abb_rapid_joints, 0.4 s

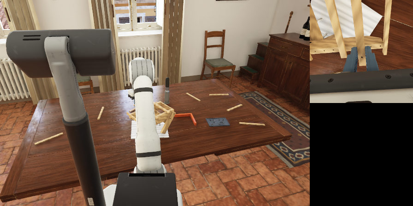R joints -8 35 84 2 59 148, 667 95 209, 5 4 -100, -63 77 0, 15. Torso joints 455. Base. Camera -437 -22 874, 86 1 -50, 1 -100 0
MoveAbsJ [-8.2,34.5,83.6,2.2,58.7,147.8], vmax, fine, tool0;
g_MoveTo 15.0;
Set_torso [455.0];
Set_base [0.0,0.0,0.0];

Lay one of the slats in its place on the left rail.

MoveAbsJ [-8.2,35.0,84.0,2.3,57.8,147.7], vmax, fine, tool0;
g_MoveTo 11.1;
